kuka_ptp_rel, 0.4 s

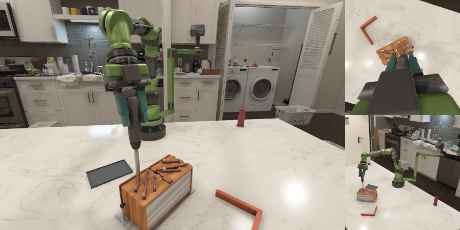R joints 29 22 -33 79 3 81 -69, 340 -370 280, 33 -11 -94, -31 -95 0, 33. Camera 634 -599 417, -59 74 -33, 78 62 0

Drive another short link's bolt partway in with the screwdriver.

PTP_REL {A1 0.04, A2 -0.05, A3 -0.02, A4 -0.52, A5 -0.33, A6 0.65, A7 -0.04}
GRIP(23.0)
